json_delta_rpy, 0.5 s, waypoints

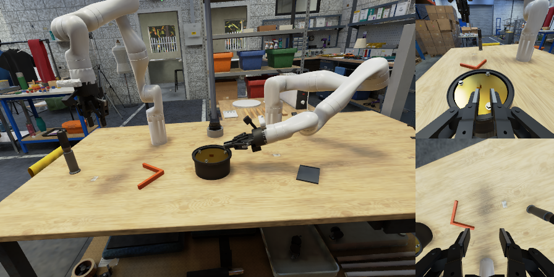R 446 -451 270, 0 0 -100, -33 -95 0, 52. L 402 49 120, -14 -95 -27, -99 15 -3, 19. Camera 1205 -26 501, -92 -2 -40, 1 100 -7

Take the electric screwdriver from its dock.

{"right": {"position": {"x": -47.4, "y": -98.1, "z": -0.4}, "rotation": {"roll": 0.2, "pitch": 0.1, "yaw": -15.9}}, "left": {"position": {"x": 36.2, "y": -0.2, "z": 0.2}, "rotation": {"roll": 5.3, "pitch": 0.4, "yaw": -17.0}, "grip": 0.23}}
